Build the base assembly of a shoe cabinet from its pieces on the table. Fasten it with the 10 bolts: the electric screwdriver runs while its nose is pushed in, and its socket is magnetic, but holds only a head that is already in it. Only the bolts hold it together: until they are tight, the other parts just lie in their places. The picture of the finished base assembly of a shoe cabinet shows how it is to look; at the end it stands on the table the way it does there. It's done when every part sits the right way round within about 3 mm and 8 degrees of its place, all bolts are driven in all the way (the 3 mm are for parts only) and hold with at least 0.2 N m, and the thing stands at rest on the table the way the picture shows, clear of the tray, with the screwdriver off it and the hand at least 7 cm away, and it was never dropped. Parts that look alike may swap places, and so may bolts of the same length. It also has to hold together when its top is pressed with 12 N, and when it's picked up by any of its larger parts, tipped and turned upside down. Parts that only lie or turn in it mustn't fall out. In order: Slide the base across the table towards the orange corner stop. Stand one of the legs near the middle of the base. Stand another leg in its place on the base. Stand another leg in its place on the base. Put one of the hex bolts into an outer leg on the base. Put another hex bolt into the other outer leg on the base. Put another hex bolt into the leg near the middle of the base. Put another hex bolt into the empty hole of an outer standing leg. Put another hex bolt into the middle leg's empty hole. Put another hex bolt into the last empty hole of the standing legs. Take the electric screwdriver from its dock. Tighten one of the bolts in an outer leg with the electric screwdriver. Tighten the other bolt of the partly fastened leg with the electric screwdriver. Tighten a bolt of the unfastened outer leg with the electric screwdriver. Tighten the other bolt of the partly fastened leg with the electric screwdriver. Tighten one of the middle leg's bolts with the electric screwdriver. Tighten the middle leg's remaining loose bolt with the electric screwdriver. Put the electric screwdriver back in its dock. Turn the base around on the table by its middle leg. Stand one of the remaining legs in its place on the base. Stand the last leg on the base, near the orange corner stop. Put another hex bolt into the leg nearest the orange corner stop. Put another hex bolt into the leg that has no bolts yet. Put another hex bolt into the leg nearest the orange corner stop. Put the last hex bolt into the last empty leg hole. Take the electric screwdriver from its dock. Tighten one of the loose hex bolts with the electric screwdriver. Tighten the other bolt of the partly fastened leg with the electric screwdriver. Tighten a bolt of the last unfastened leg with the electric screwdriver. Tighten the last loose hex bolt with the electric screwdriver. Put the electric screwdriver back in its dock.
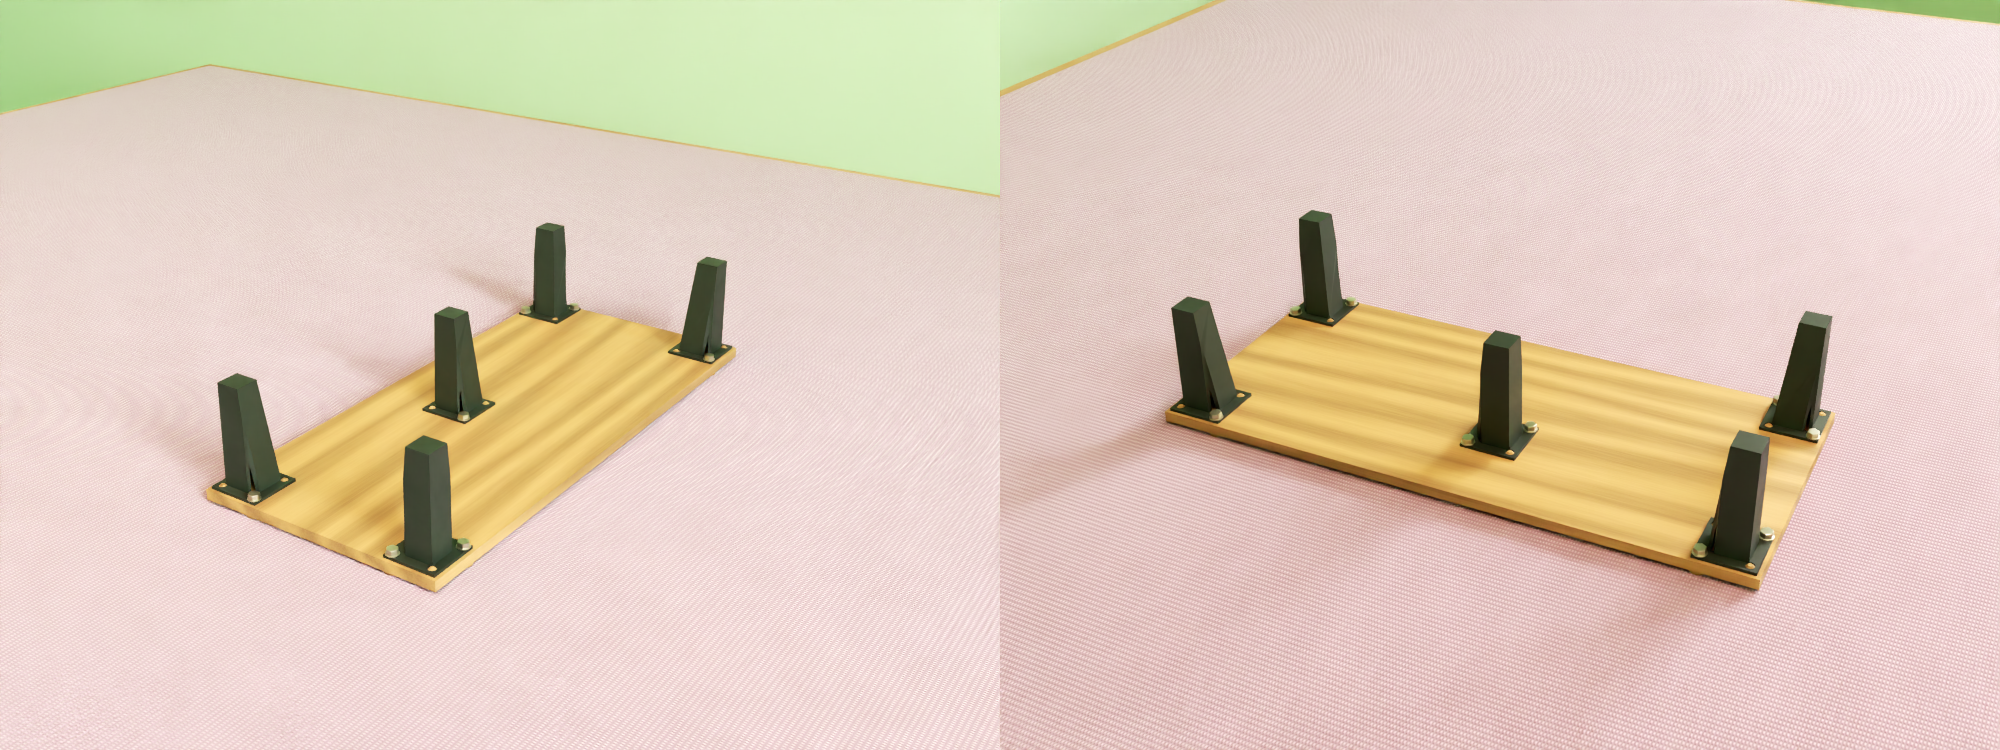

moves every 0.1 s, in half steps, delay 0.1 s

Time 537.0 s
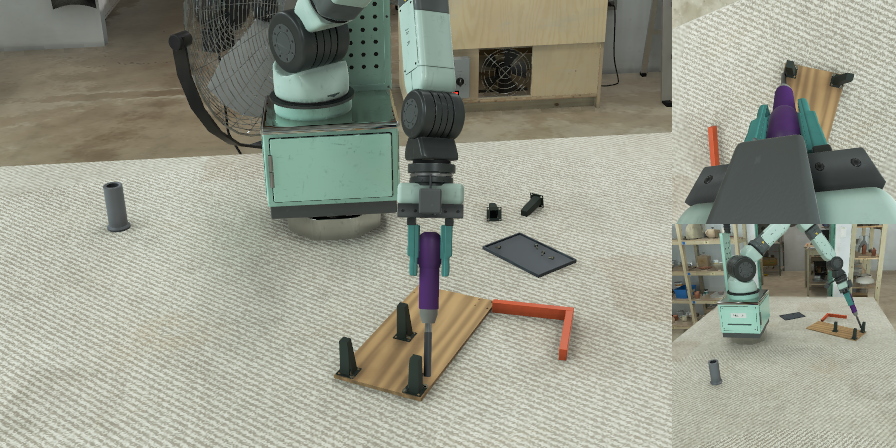C524 R522666570494590457401499512035e520553649

hold
hold
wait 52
R502494502
R503484505
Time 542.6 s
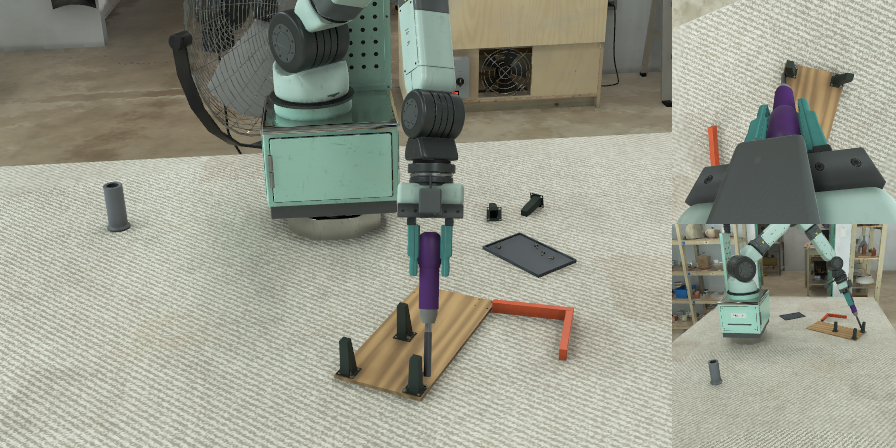C524 R522666570494590457401499512035e520553649

R507470507500502500500
R512450512500504498500
R513444519505508497500
R502458523510516492500
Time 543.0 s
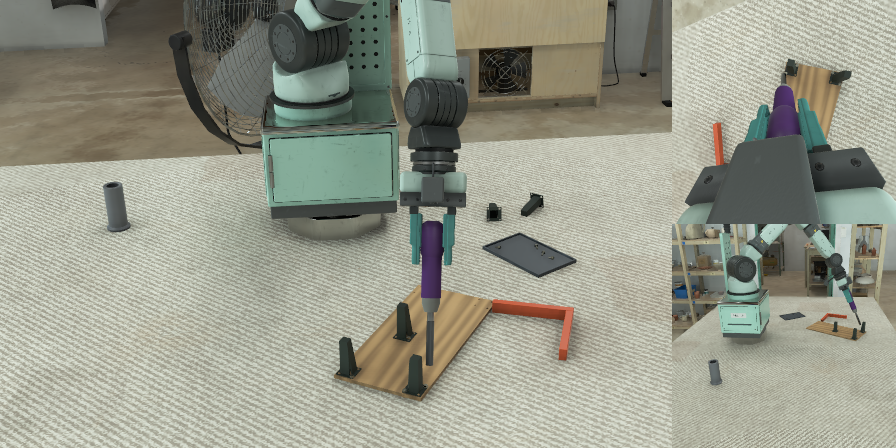C524 R524661571494590457401499513035e520549653

R489482524512524488500
R478502522515530486500
R476508518517532487500
R475510514519534487500
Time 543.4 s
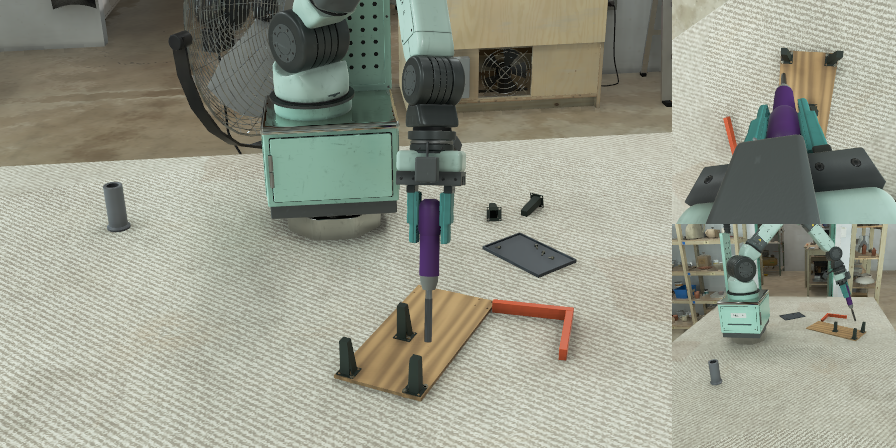C524 R522656576495594466404505528035e516545655

R477506512519534487500
R480502510518534489500
R482496509520534492500
R486490510522532492500
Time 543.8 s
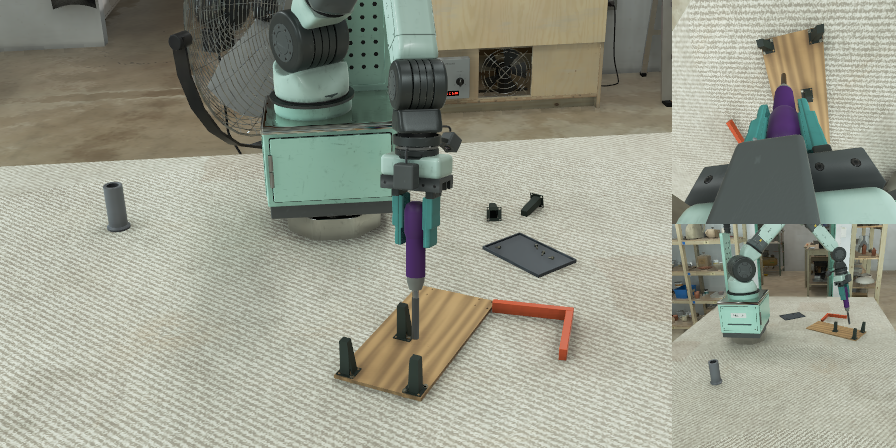C524 R518658578497598480414508551035e512546651

R490486510520530494500
R495490513519526495500
R499502518515520497500
R499522518509512498500
